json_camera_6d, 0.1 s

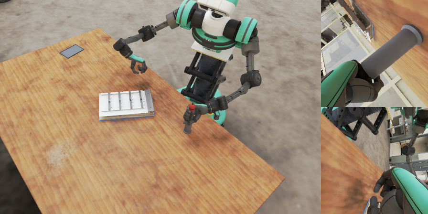R -129 -206 1589, 10 96 26, 97 -15 21, 2, tips 18 35 106, 18 60 108, 6 43 74, -10 40 66, -22 39 60. L 128 84 1272, -57 67 -48, 81 34 -48, 0, tips 35 -64 103, 20 -38 67, 5 -36 67, -10 -33 63, -22 -31 61. Base. Camera 1115, 6 -67 -74
{"right": {"position": [-0.129, -0.206, 1.589], "rotation": [-0.241, -0.232, 0.942, 0.966, -0.154, 0.209], "gripper": 0.002, "thumb": [0.018, 0.035, 0.106], "index": [0.018, 0.060, 0.108], "middle": [0.006, 0.043, 0.074], "ring": [-0.010, 0.040, 0.066], "little": [-0.022, 0.039, 0.060]}, "left": {"position": [0.128, 0.084, 1.272], "rotation": [0.156, 0.662, 0.733, 0.807, 0.342, -0.481], "gripper": 0.000, "thumb": [0.035, -0.064, 0.103], "index": [0.020, -0.038, 0.067], "middle": [0.005, -0.036, 0.067], "ring": [-0.010, -0.033, 0.063], "little": [-0.022, -0.031, 0.061]}, "base": [0.000, 0.000, 0.000]}

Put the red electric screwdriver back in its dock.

{"right": {"position": [-0.129, -0.206, 1.589], "rotation": [-0.241, -0.232, 0.942, 0.966, -0.154, 0.209], "gripper": 0.001, "thumb": [0.018, 0.035, 0.106], "index": [0.018, 0.060, 0.108], "middle": [0.006, 0.043, 0.074], "ring": [-0.010, 0.040, 0.066], "little": [-0.021, 0.039, 0.059]}, "left": {"position": [0.129, 0.083, 1.273], "rotation": [0.156, 0.661, 0.734, 0.809, 0.342, -0.479], "gripper": 0.000, "thumb": [0.035, -0.065, 0.102], "index": [0.021, -0.046, 0.056], "middle": [0.005, -0.047, 0.060], "ring": [-0.011, -0.044, 0.057], "little": [-0.021, -0.039, 0.048]}, "base": [0.000, 0.000, 0.000]}
